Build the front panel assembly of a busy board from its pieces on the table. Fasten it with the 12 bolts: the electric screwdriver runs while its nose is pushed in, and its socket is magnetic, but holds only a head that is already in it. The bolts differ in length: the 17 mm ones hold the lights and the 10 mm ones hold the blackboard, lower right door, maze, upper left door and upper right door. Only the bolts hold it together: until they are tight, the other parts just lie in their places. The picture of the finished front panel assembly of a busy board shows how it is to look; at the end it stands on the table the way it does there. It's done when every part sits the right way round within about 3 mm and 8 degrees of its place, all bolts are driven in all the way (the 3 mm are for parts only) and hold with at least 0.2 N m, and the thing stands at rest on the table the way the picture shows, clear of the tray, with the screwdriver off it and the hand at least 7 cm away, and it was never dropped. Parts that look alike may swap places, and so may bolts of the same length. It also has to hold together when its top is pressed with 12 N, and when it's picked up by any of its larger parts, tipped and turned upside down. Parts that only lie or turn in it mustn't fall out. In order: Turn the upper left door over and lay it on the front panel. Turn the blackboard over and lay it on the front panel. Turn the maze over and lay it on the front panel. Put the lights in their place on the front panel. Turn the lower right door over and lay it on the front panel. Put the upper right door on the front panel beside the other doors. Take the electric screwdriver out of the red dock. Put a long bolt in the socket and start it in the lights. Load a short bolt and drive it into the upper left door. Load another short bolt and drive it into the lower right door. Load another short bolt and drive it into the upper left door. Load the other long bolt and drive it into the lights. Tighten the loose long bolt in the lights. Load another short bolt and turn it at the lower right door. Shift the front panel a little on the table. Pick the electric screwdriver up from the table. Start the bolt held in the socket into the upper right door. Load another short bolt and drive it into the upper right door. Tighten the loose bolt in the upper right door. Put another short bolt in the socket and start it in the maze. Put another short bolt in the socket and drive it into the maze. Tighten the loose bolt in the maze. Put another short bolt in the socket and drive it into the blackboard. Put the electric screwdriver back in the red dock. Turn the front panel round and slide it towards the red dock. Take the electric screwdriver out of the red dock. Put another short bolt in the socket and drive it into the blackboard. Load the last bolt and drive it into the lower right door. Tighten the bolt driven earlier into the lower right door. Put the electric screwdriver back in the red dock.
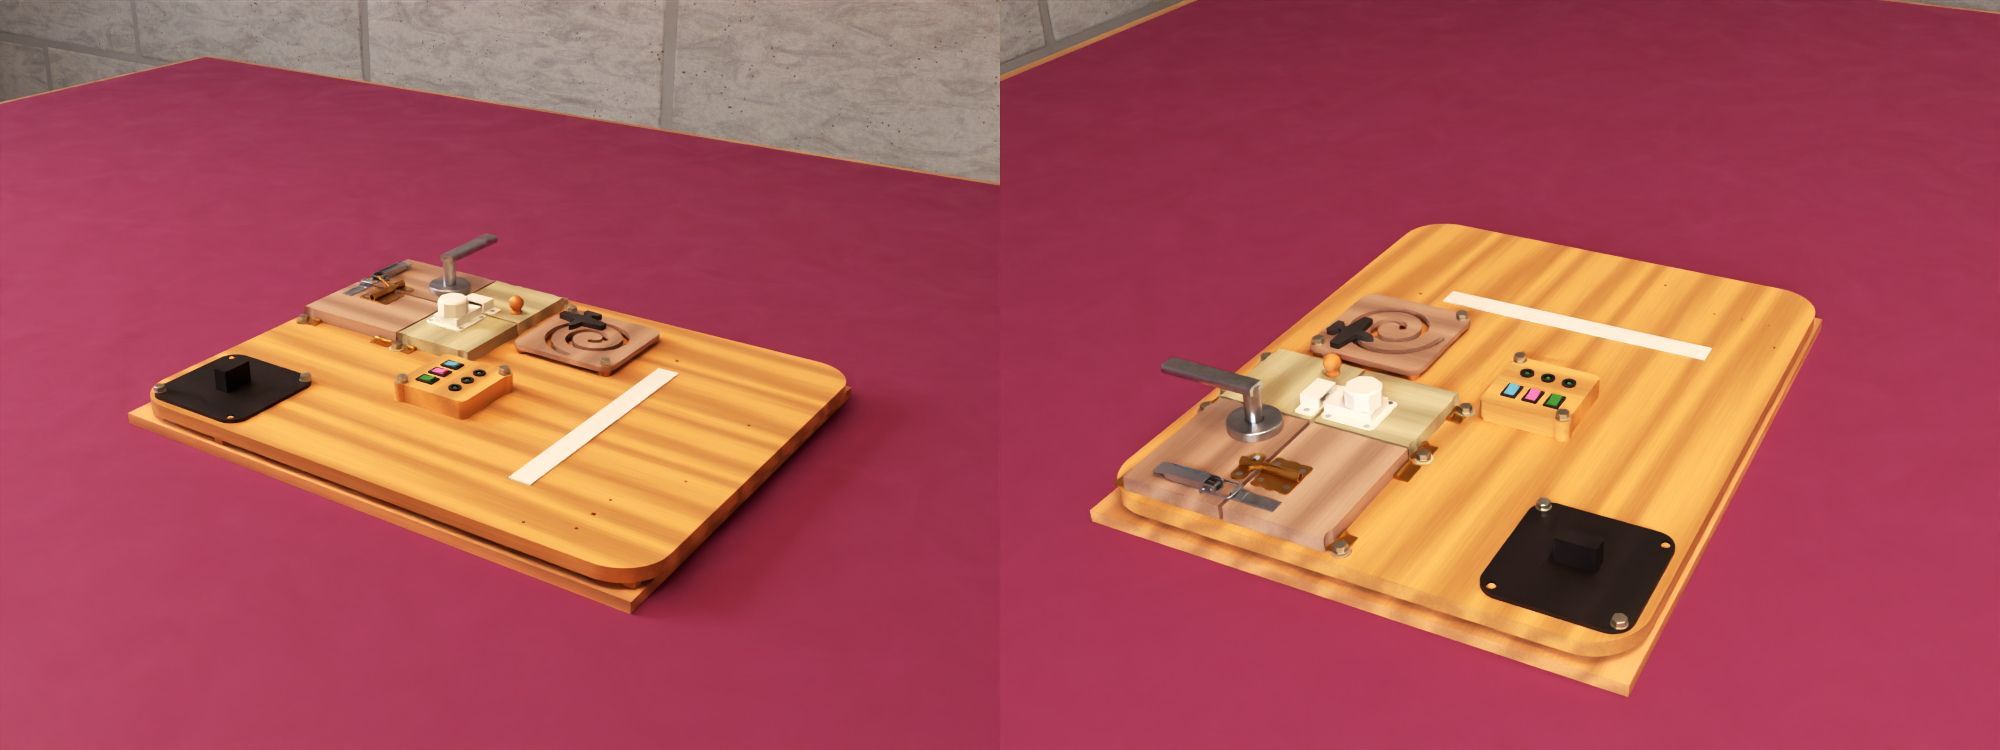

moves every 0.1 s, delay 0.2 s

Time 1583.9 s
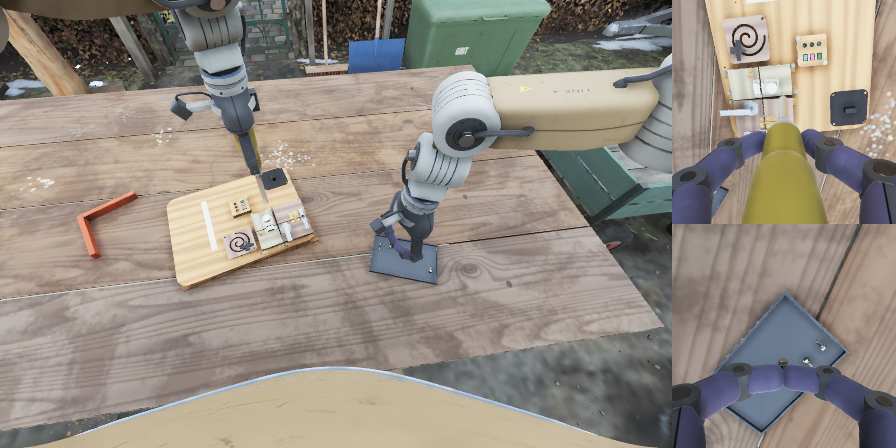C557 R529628318491600497459499591000t500493629i500506630e581539303 L459595346498600500465499593022t500519646i500481646e431513302 E500557

R487496493497509510500 L504493484500490500500
R485496493498507511500 L504493484500491499500
R484497492498507512500 L503494484499491499500e496494497
R484496492498507512500 L503493485500490500500
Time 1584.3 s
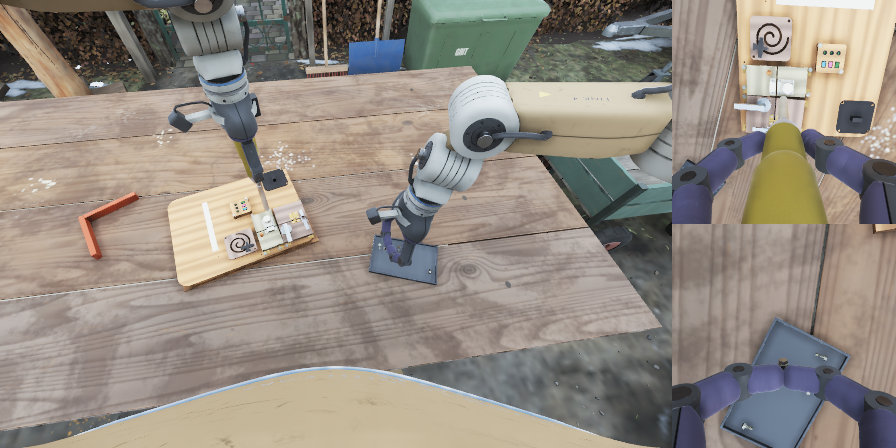C557 R524627316478597495480500598000t500493629i500506630e587543302 L461594340497600500451499587022t500519646i500481646e427509301 E500557

R484497492498506511500 L503492484500490500500e499493496
R485496493499505511500 L503492485500491500500
R486497492499505512500i500495497 L503493485500491500500e499494497
R486497493499506512500 L504492485500491500500e500491497
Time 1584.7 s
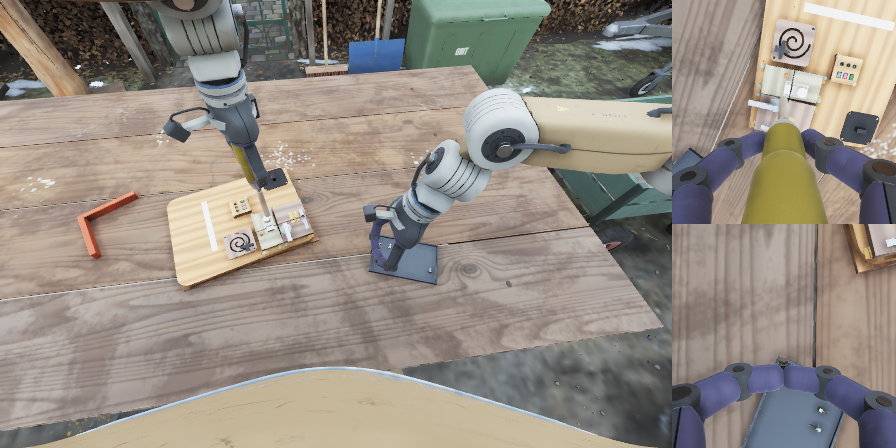C557 R517626313461592495489501599000t500493629i500506630e592547299 L462591334498600500439498580022t500519646i500481646e424505299 E500557

R486498493499505512500 L503493484500491500500
R486498493500505512500 L503493484500491499500
R486498493500505512500 L503494484500491499500
R487497493500505512500 L503493484500491500500e501493496
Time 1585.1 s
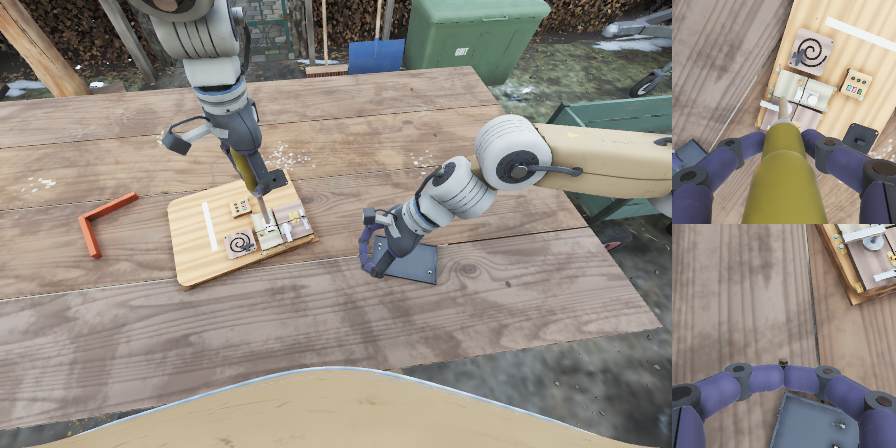C557 R510626311446584498497501600000t500493629i500506630e598553296 L464589328497600501429498570022t500519646i500481646e423503298 E500557

R487497493500505512500 L503493484500490500500e503489494
R487498493501504512500 L504492484499490500500
R488498493501504512500 L503492485499491500500
R488498493501504512500 L503493485500491500500
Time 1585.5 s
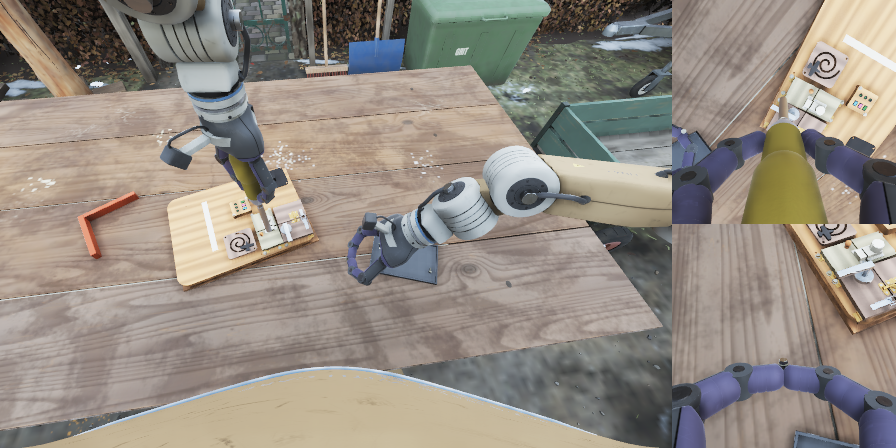C557 R504625308432573502504501600000t500493629i500506630e602560291 L465587322498600501420498559022t500519646i500481646e421499296 E500557

R488497494501504512500 L503493485500491500500
R488498494501503512500 L503493485500491500500
R489498494501503511500 L503493485500491500500
R490498495502503511500 L503493485500491499500
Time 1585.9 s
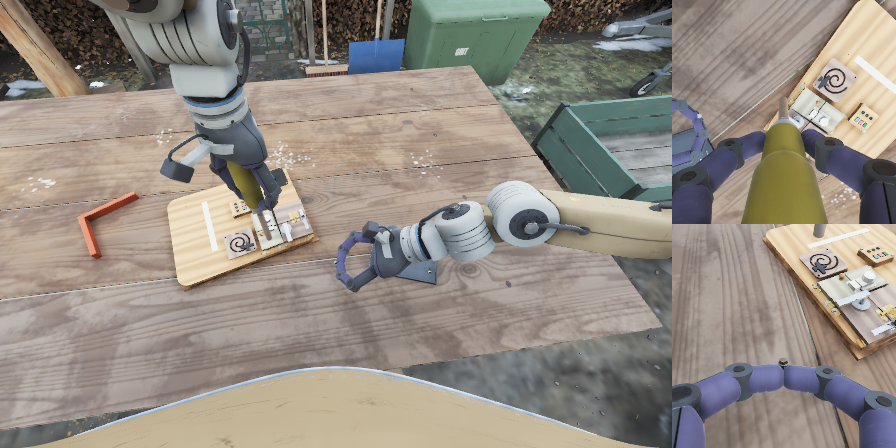C557 R498624306421561507510501600000t500493629i500506630e605568285 L467584316497600500412498548022t500519646i500481646e420498295 E500557

R490498494502503512500 L503493485500491499500e501493496
R490499494502503512500 L503493485500490500500e504488493
R491499495502502512500 L503493485500490500500
R491499495502502512500 L504493485500491500500
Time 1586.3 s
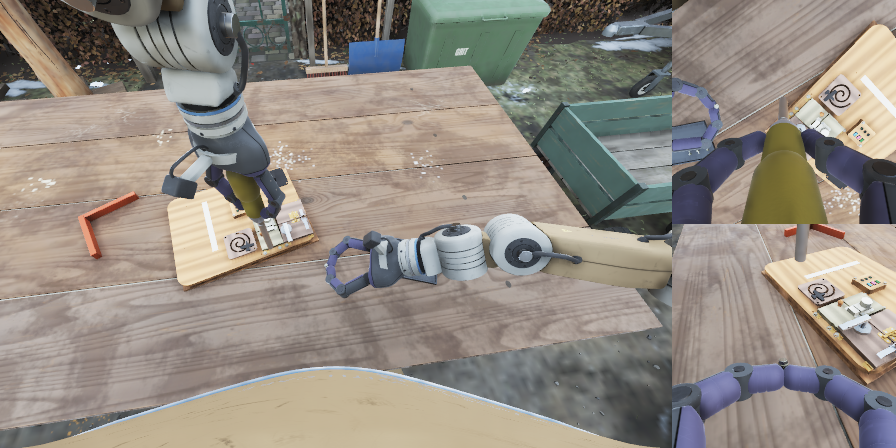C557 R494623304413548511513501599000t500493629i500506630e607575279 L468583311498600500407498537022t500519646i500481646e420496294 E500557

R491498495502502511500 L506494487500492500500
R492499496502502511500 L508496488500494500500
R493499496502502511500 L512498492500496500500
R494499496502502511500 L516499496
